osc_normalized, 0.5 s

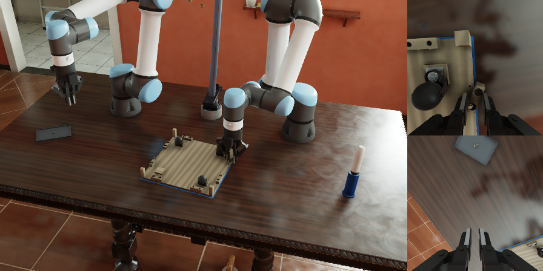R 465 -449 276, 0 0 -100, -87 50 0, 11. L 363 171 41, -1 0 -100, 17 99 0, 22. Camera 1724 401 1075, -80 -20 -56, -25 97 1

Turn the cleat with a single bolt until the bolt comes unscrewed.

[0.000, 0.000, 0.000, 0.000, 0.000, 0.000, 0.74, -0.003, -0.003, -0.001, 0.002, 0.000, 0.052, 0.54]
